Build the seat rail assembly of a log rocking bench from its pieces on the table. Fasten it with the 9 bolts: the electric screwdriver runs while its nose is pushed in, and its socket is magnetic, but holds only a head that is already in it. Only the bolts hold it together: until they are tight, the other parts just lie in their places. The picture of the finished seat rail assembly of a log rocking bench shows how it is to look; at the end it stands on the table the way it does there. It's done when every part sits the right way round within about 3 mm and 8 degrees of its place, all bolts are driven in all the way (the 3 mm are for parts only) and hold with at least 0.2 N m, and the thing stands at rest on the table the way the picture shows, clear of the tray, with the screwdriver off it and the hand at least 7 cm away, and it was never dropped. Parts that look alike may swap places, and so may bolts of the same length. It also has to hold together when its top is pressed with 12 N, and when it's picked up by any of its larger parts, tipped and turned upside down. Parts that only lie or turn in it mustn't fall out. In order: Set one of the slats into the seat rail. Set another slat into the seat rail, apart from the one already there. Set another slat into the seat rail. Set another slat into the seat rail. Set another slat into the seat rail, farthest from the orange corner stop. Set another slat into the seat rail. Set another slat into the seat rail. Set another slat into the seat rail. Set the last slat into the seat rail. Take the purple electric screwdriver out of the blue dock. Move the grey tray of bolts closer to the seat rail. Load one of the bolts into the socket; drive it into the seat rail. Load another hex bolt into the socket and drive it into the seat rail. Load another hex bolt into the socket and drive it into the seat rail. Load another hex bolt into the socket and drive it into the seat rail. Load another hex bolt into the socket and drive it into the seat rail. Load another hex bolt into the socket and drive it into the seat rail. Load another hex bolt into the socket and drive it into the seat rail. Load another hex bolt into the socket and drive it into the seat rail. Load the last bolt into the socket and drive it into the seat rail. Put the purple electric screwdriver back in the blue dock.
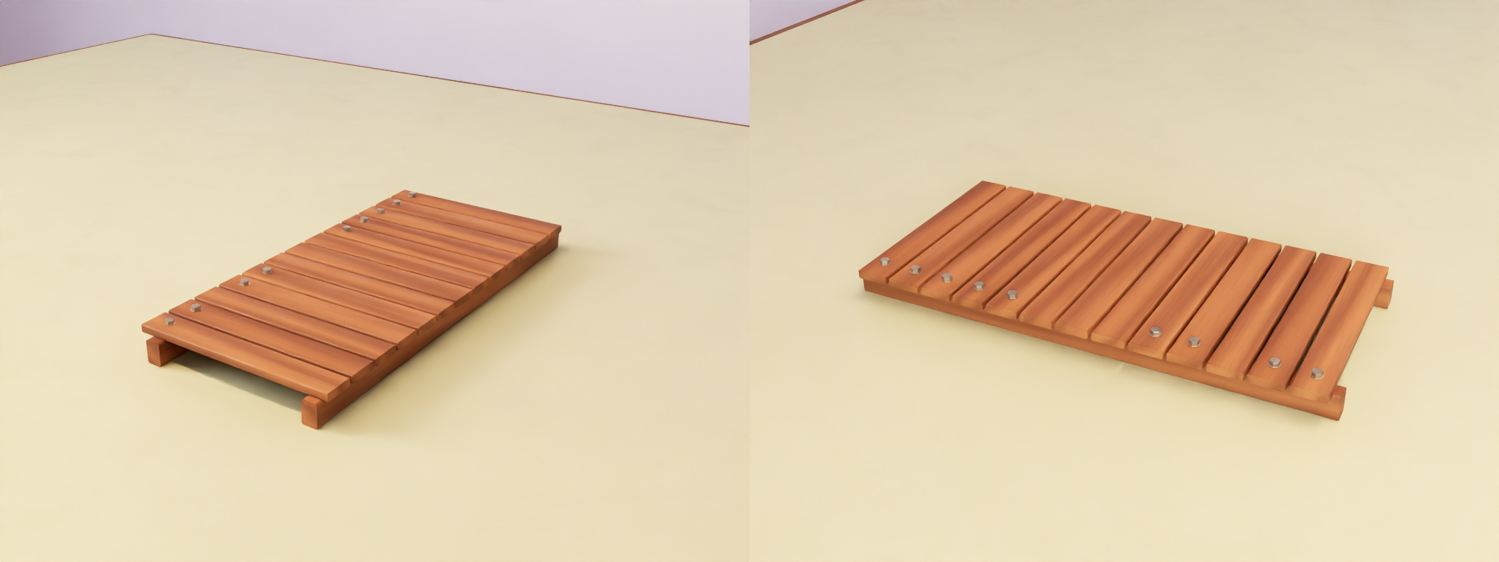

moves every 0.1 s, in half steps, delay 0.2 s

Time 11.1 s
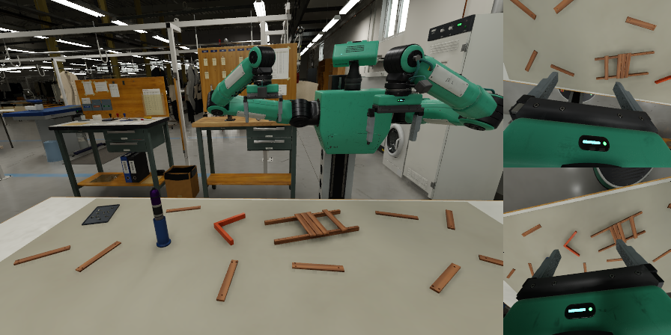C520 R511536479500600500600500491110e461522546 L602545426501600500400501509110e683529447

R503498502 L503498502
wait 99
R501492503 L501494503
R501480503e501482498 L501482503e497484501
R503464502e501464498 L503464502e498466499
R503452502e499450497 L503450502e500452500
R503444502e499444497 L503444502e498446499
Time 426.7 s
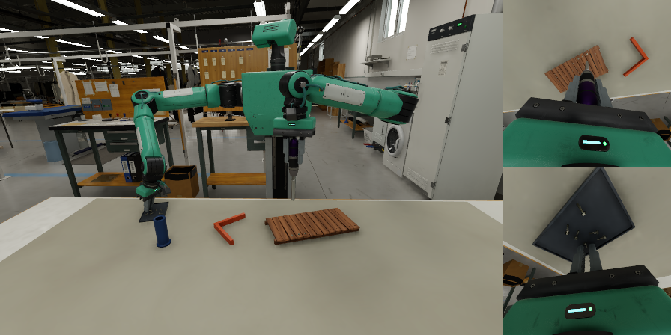C520 R385626482468594513462500408010e375520546 L530558423500600500409500543029e616523451

R502498504
hold
hold
R504498500
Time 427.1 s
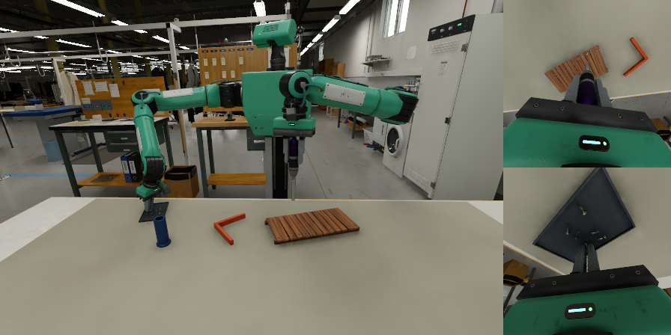C520 R385626483468594513462500408004e375520546 L530558423500600500409500543029e616523451

R506498499
R506498499498500496500
R506496499495500492500
R506498501492500486500
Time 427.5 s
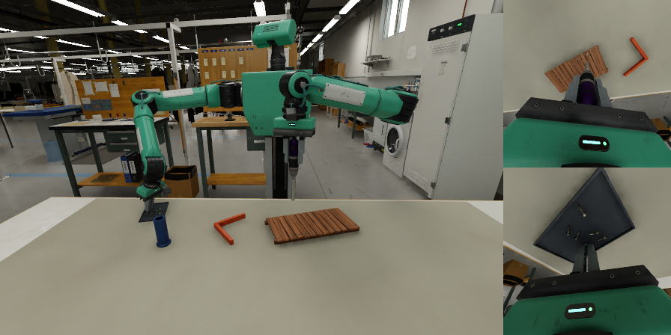C520 R385626482469594512462500408004e375520546 L530558423500600500409500543029e616523451

R506500501491500480500
R504500500490500475500
R504500500488500469500
R504500500489500472500
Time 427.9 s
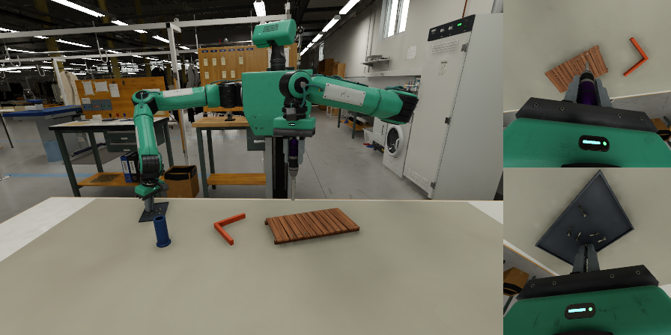C520 R386627482482598507462499408004e373520552 L530558423500600500409500543029e616523451

R502500501489500476500
R503498499492500486500
R502500501
R503502502
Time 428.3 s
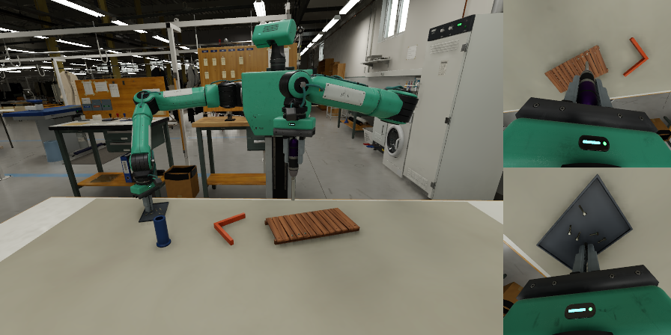C520 R386627482499600500462499408004e372520559 L530558423500600500409500543029e616523451

R503502502500500500500
R502498501
hold
hold
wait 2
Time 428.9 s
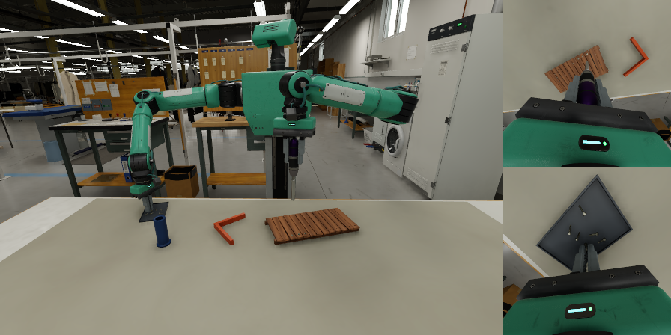C520 R386627482500600500462500408004e372521558 L530558423500600500409500543029e616523451

hold
hold
R502498504500500500497
hold
R502498501
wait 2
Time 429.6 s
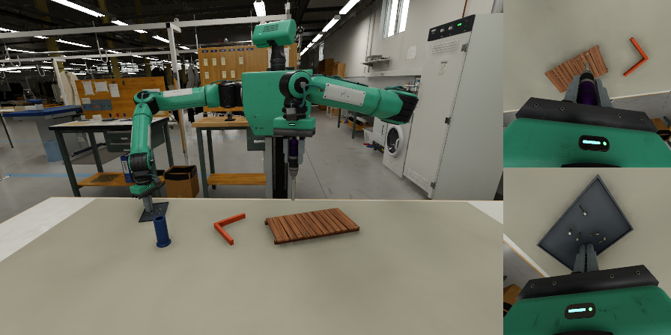C520 R386627482500600500462500408002e372521559 L530558423500600500409500543029e616523451

R502498501500500500504
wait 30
R502490501 L499496502
R502470501 L493494500500498500500e490490496
R506450499499500497500e497488512 L488492497500496500500e484480495
R519432493503498492500 L482488496500496500500
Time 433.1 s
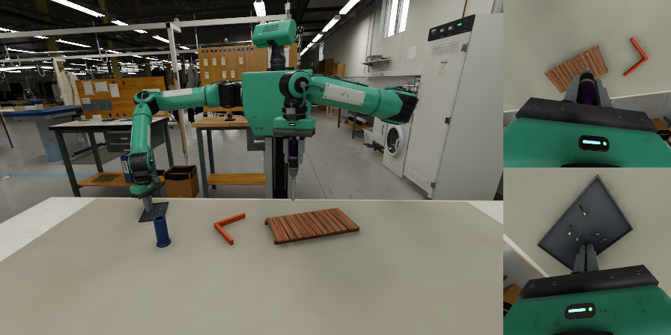C520 R386626482500600500462500408002e372520560 L529558423500600500409500542029e616523451

R537422483506494487500 L476486492500494500500e473478495
R560430471508492479500e504490472 L472490492499492502500
R577440459507492474500 L469486490499490502500e464486494
R589452452506492471500e510504443 L464488489500488500500
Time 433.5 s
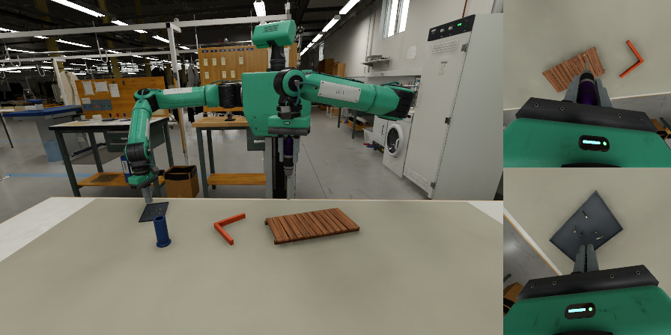C520 R391612479507600502464504407002e372516559 L524556421501600500408500539029e611519450

R594456448505492470500 L461480487500486500500e452484494
R596464451504490467500 L457488490500486500500
R595460446502490463500 L456478487497484501500
R595468446500492462500 L458484488497484501500
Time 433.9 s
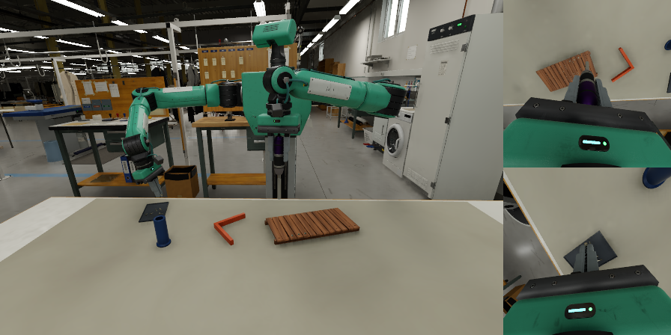C520 R410603469528596508472516405002e374516548 L516554418500600501405500530029e601516449

R596472444498494461500 L458484488500484500500
R599474444496494460500 L458484488500486500500
R596476444493494458500e528528440 L460486489500488500500
R596478444490496459500 L466490491499490502500
